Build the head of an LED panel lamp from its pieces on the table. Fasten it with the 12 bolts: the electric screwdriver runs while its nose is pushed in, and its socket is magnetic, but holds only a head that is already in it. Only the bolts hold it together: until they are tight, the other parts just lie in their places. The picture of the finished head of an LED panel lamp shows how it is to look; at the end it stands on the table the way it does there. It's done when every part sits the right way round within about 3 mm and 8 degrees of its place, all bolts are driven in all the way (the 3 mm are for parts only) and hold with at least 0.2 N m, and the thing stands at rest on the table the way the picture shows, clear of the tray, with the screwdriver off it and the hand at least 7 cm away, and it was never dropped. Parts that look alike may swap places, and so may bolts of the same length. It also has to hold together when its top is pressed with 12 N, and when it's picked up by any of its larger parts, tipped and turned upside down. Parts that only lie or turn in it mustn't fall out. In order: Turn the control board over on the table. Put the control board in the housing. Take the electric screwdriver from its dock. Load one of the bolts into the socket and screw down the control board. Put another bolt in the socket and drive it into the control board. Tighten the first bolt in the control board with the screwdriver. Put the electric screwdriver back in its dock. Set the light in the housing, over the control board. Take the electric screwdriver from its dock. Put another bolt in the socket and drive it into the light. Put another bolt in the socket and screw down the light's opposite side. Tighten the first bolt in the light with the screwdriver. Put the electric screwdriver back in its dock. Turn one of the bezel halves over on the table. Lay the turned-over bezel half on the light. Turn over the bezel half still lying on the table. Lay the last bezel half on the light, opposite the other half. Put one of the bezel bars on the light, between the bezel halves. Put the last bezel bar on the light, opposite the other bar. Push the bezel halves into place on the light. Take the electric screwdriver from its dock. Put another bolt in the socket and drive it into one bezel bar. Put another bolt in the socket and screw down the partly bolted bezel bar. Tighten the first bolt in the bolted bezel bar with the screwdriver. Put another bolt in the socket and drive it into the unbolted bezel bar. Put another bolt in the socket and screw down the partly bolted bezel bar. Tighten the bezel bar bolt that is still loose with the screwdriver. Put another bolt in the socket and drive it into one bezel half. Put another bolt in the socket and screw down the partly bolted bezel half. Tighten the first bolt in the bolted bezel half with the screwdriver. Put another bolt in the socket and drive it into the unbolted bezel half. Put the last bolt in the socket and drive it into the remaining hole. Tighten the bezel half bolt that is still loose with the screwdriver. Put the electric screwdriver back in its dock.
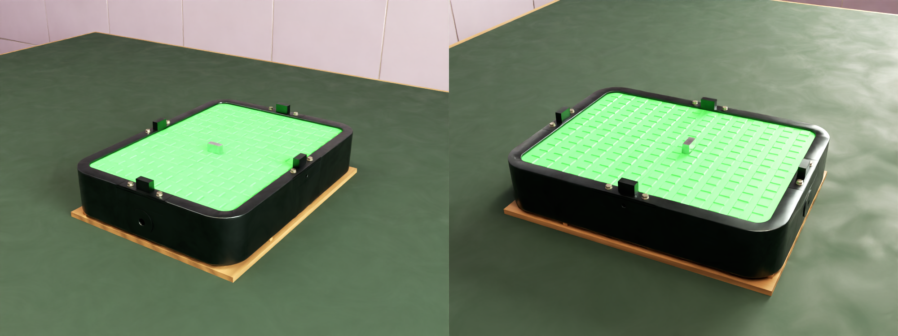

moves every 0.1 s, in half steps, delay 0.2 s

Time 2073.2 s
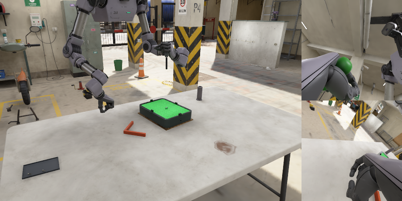C522 R419645561498600495546505589001t515535608i522558610m505544575r489540566l473538559e366554589 L499547606402484489480574564000t515478623i519472614m505457576r489461574l474464572e483558678

B493435529
Li499515487 B493433530
B493431531
B493431531
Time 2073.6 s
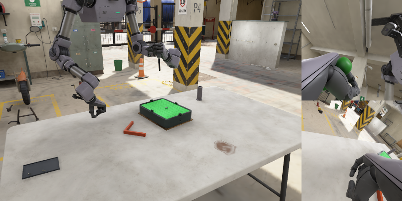C522 R409645541498600495538505592001t515535608i522558610m505544575r489540566l473538559e353554564 L485547593403484481475574562000t515479623i519472614m505457576r489461574l474464572e463559663

B493434529
B493439527
B494446525
R503500503500500500500 B495452522
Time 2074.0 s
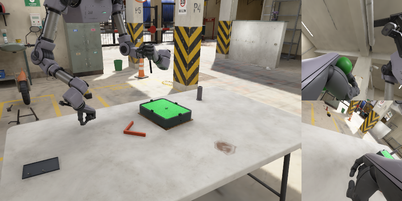C522 R400645518499600495530505595001t515535608i522558610m505544575r489540566l473538559e343554537 L471547577405484472470574560000t515478623i519472614m505457576r489461574l474464572e443559645

B496460518
R501500502 B496469514
B497479510
L501500502 B499490505
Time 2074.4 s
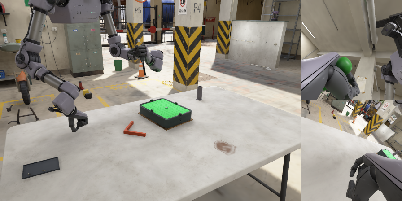C522 R395644502499600495524505597001t515535608i522558610m505544575r489540566l473538559e338554519 L463547565407484466466574558000t515478623i519472614m505457576r489461574l474464572e431558633

B499494502
B496490504
B491480509
B486469515
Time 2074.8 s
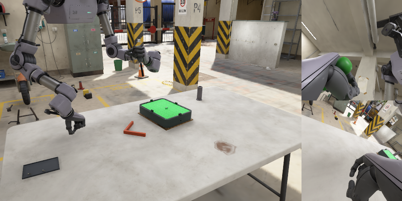C522 R395645499499600495522505597001t515535608i522558610m505544575r489540566l473538559e336554515 L461547563408484465465574557000t515478623i519472614m505457576r489461574l474464572e429558630

B483461519
B480453522
B477447525
B476442527
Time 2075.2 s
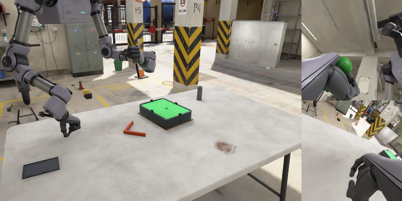C522 R388645489499600495518505598001t515535608i522558610m505544575r489540566l473538559e328554501 L451547556410484461463574556000t515478623i519472614m505457576r489461574l474464572e414558621

Li499514487 B474437529
B474437530
B474437530
Li499515487 B475439529
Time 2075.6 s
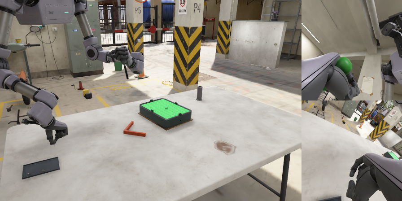C522 R377645471500600495510505599001t515535608i522558610m505544575r489540566l473538559e316554477 L435547543413484453458574552000t515479623i519472614m505457576r489461574l474464572e392558604

B476442528
B478446526
B480452522
B483459519
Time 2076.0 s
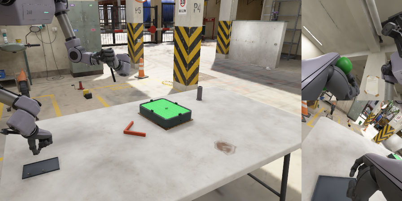C522 R368645451500600495501505600001t515535608i522558610m505544575r489540566l473538559e307554453 L420547528417484446454574548000t515478623i519472614m505457576r489461574l474464572e372558586

B486469515
B490478511
B494488506
hold
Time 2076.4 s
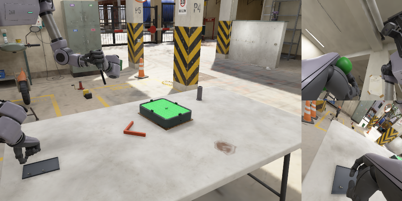C522 R363645438500600495496505600001t515535608i522558610m505544575r489540566l473538559e303554439 L411547518420484442451574546000t515478623i519472614m505457576r489461574l474464572e362558574

hold
hold
hold
hold
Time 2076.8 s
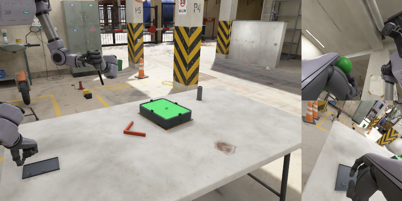C522 R363645438500600495495505600001t515535608i522558610m505544575r489540566l473538559e303554438 L410547517421484441451574546000t515478623i519472614m505457576r489461574l474464572e361558574

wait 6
Li499514487
hold
hold
Li499515487
hold
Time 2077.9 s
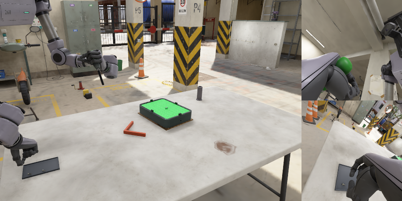C522 R363645437500600495495505600001t515535608i522558610m505544575r489540566l473538559e302554438 L410547517421484441451574546000t515479623i519472614m505457576r489461574l474464572e361558574

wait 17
Li499514487
hold
hold
Li499515487
hold
hold
hold
hold
hold
hold
hold
hold
hold
R502504500
R503512503
R505524505
R509538506
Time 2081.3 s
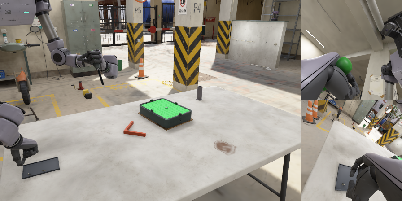C522 R363646438500600495495505600001t515535608i522558610m505544575r489540566l473538559e303555439 L410547517421484441451574546000t515478623i519472614m505457576r489461574l474464572e361558574

R511546505500498500500
R511548507
R507538506
R503520503
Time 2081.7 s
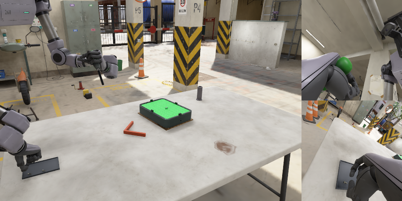C522 R365655439500600495494505600001t515535608i522558610m505544575r489540566l473538559e311558443 L410547517421484441451574546000t515478623i519472614m505457576r489461574l474464572e361558574

hold
Li499514487
hold
hold
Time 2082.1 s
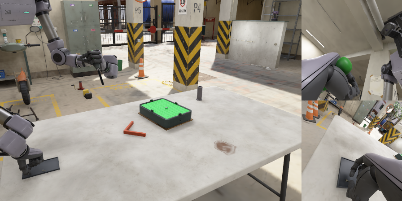C522 R365657439500600495494505600001t515535608i522558610m505544575r489540566l473538559e314558444 L410547517421484441451574546000t515479623i519472614m505457576r489461574l474464572e361558574

Li499515487
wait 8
R500502500
R500506500500502500500
R500510500
R502514500500502500500
R502514500
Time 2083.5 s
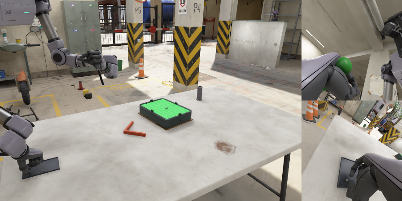C522 R365658439500600495495505600001t515535608i522558610m505544575r489540566l473538559e314558444 L410547517421484441451574546000t515478623i519472614m505457576r489461574l474464572e361558574

R500510500
R500506500
hold
hold
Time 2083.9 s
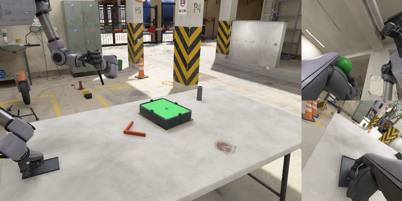C522 R365661439500600495496505600001t515535608i522558610m505544575r489540566l473538559e316559444 L410547517421484441451574546000t515478623i519472614m505457576r489461574l474464572e361558574

hold
Li499514487
hold
hold
Li499515487
hold
R500502500
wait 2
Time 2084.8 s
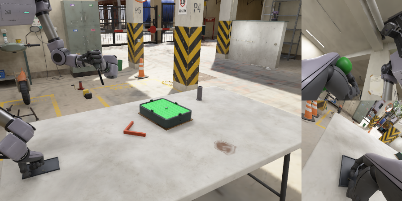C522 R365661439500600495496505600001t515535608i522558610m505544575r489540566l473538559e317559445 L410547517421484441451574546000t515478623i519472614m505457576r489461574l474464572e361558574

hold
R500502500
hold
hold
Rt500499501
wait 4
Rt500499502
hold
hold
Rt500498501
hold
Li499514487
hold
hold
Rt500499501i500499500 Li499515487
Rt500501500i500498499m500500499
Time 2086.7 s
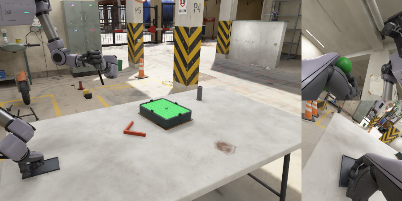C522 R366661439500600495496505600000t516535608i522557610m505544574r489540566l473538559e317559445 L410547517421484441451574546000t515478623i519472614m505457576r489461574l474464572e361558574

Rt500502499i500497498m500500497r500500498l500500498
Rt500502499i500498499r500500497
Rm500500497r500500497l500500497
R500500502t500501500i500499500m500500497r500500497
R497500503t500501500m500500497r500501498l500501498
R495502505t500500501i500501501m500500504r500500503l500500503
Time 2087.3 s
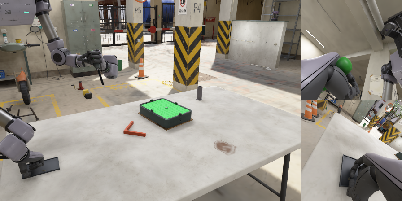C522 R365661439500600495496505600000t516537607i522555608m505544570r489540563l473538556e317559445 L410547517421484441451574546000t515478623i519472614m505457576r489461574l474464572e361558574

R495502505t500499501r500500504
R495502505
R495502505l500500501
hold
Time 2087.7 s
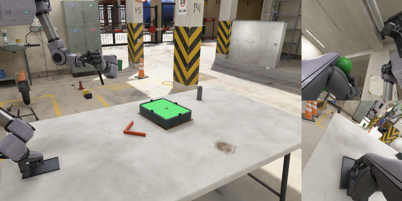C522 R364662440500600495496505600000t516537608i522555609m505544574r489540566l473538559e316559445 L410547517421484441451574546000t515478623i519472614m505457576r489461574l474464572e361558574

Ri500501501
hold
hold
Ri500502501
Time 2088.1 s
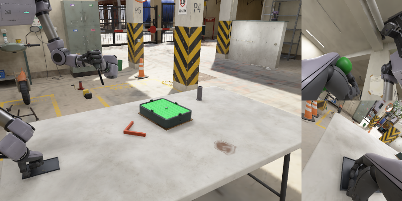C522 R364662441500600495496505600000t516537608i522555609m505544574r489540566l473538559e315559446 L410547517421484441451574546000t515478623i519472614m505457576r489461574l474464572e361558574

hold
hold
hold
Ri500503501 Li499514487
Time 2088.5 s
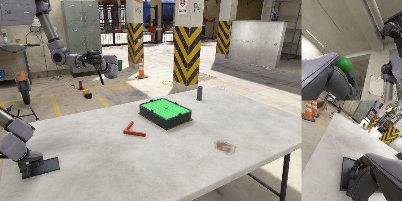C522 R364662441500600495496505600000t516537608i522556609m505544574r489540566l473538559e315559446 L410547517421484441451574546000t515478623i519472614m505457576r489461574l474464572e361558574

Rt499498500i500505501
Rt499497500i500505502
Li499515487
Rt500499500
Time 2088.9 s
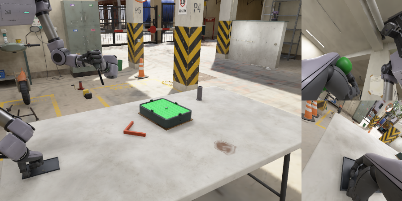C522 R364662440500600495496505600001t515535608i522558609m505544574r489540566l473538559e315559446 L410547517421484441451574546000t515479623i519472614m505457576r489461574l474464572e361558574

hold
R500500502
hold
hold
hold
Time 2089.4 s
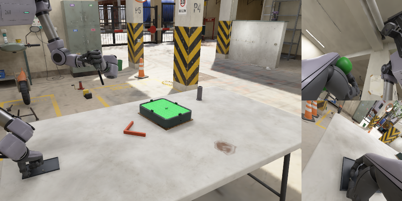C522 R364662441500600495496505600002t515534608i522559610m505544574r489540566l473538559e315559446 L410547517421484441451574546000t515478623i519472614m505457576r489461574l474464572e361558574

hold
hold
Ri500501501
hold
hold
hold
Ri500501501
hold
hold
Ri500500501
hold
hold
Li499514487
hold
hold
Li499515487
hold
hold
hold
hold
Ri500501500
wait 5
R505500497i500500501
R507500496
hold
